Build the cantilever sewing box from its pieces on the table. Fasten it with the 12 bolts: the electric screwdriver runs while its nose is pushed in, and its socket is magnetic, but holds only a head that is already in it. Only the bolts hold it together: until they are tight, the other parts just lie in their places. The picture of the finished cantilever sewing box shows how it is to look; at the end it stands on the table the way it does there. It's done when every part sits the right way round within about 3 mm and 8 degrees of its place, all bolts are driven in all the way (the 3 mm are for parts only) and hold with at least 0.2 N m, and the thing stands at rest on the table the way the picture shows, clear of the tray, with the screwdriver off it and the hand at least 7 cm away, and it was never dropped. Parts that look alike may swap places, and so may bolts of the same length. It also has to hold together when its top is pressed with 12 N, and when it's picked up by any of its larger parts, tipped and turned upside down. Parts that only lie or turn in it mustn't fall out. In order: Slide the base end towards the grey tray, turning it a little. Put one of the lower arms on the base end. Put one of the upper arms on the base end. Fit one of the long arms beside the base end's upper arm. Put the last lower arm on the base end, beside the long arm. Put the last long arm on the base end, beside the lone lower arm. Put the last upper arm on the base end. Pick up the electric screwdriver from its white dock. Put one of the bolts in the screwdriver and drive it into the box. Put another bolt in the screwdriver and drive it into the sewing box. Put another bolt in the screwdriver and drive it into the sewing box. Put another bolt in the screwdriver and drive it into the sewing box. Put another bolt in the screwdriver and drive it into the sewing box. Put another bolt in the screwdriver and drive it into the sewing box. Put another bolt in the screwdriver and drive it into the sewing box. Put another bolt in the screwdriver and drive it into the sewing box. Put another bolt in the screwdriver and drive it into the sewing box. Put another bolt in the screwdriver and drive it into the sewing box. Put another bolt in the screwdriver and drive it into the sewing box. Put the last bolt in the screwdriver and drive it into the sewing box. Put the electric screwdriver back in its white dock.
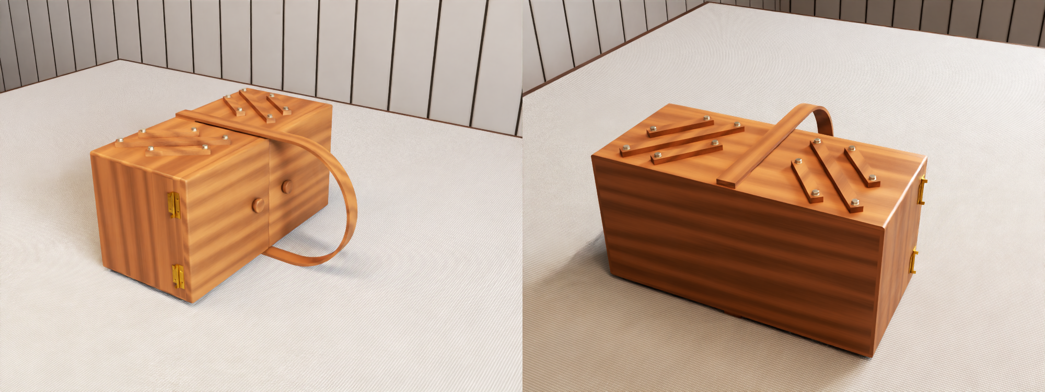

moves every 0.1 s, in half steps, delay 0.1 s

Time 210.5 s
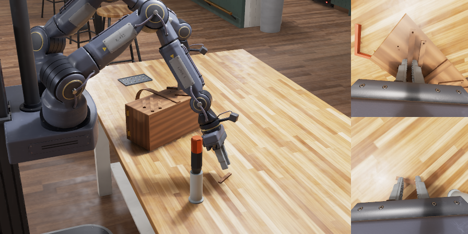C526 R544715598534591477478484404026e484597632 L506685693499600500487500401010e447581671

R498502501496432536500 L498506501
R498508501499434532500 L498504501
R498514501502430530500 L498502501
R496518502504430529500 L497504499
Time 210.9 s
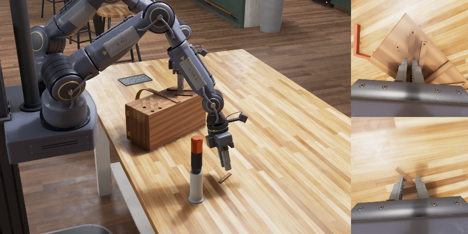C526 R544717598518598488534482408026e489594616 L507686693500600500487500401010e447581671

R496522500507432526500 L498504501
R495526503509436522500e525534444
R495526503508454516500 L498500501
R495526503505472509500 L498502501
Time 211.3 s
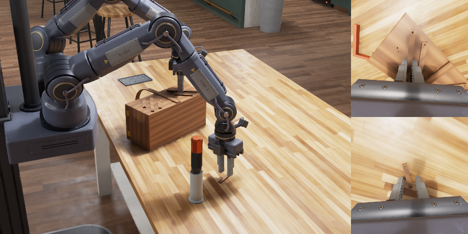C526 R544722598503600499576497435026e495599601 L507687693500600500487500401010e448582671

R496520502502486504500 L496504502
R496514502 L496504502
R498506501 L497504499
R498500501499502498474 L497506499
